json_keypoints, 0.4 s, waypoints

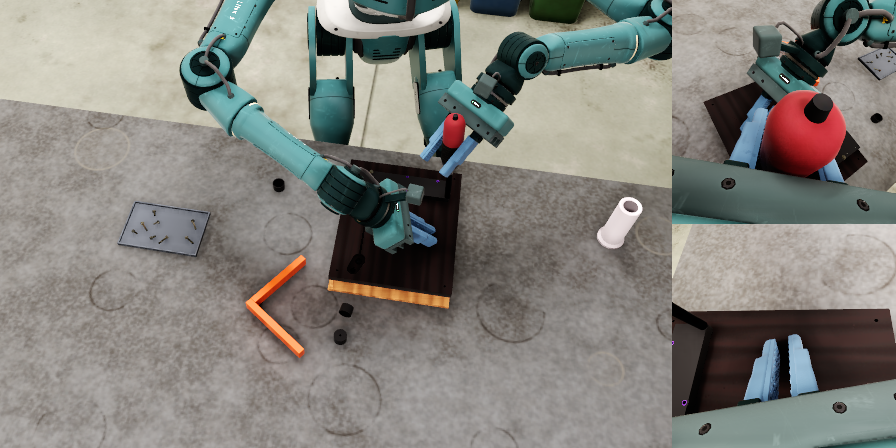R 551 -17 826, 3 72 -69, 100 -3 1, 11. L 492 -6 957, 47 -65 -59, -82 -57 -4, 33. Base. Camera 1154 -239 1830, -54 6 -84, 10 100 0
{"right": {"points": [547.1, -103.3, 908.6, 535.5, -16.2, 825.4, 566.7, -17.3, 825.8]}, "left": {"points": [435.3, 72.4, 1027.7, 470.3, -20.9, 955.6, 514.2, 9.3, 957.6]}, "base": [0.0, 0.0, 0.000]}

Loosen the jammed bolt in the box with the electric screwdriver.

{"right": {"points": [546.1, -102.2, 887.6, 532.6, -18.8, 801.0, 564.0, -19.6, 801.0]}, "left": {"points": [438.1, 71.7, 1025.0, 483.0, -15.2, 953.8, 507.7, 1.9, 955.0]}, "base": [0.2, 0.1, 0.000]}
